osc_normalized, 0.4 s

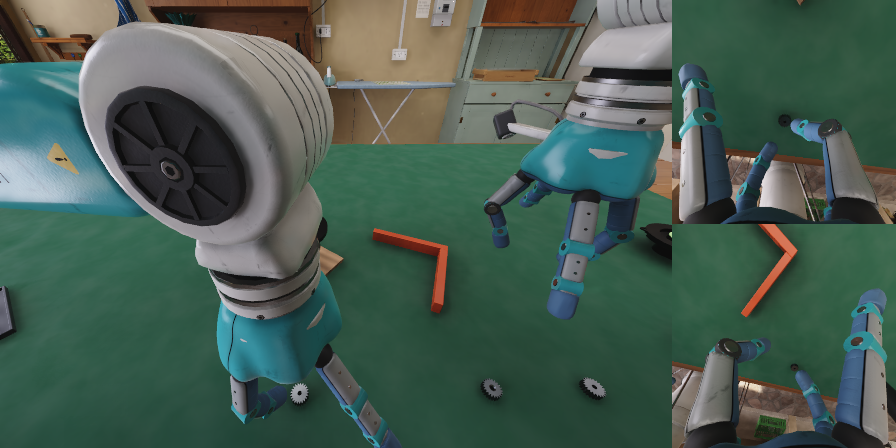R 349 -230 123, 0 0 -100, -50 -86 0, 43, tips 0 -28 123, 92 0 112, 0 28 123, -96 0 108. L 269 28 51, 0 0 -100, 78 -62 0, 26, tips 0 20 123, 93 0 111, 0 -20 123, -95 0 110. Base. Head -3 35. Camera 165 -5 291, 82 -5 -58, -6 -100 0

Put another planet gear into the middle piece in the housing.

[0.000, 0.000, 0.000, 0.000, 0.000, 0.000, 0.31, 0.000, 0.000, 0.000, 0.000, 0.000, 0.000, 0.000, 0.000, 0.000, 0.000, 0.000, 0.000, -0.005, 0.001, -0.014, 0.000, 0.001, -0.014, 0.59, 0.000, 0.000, 0.000, 0.000, 0.000, 0.000, 0.000, 0.000, 0.000, 0.000, 0.000, 0.000, 0.000, 0.000, 0.000, 0.000, 0.000]
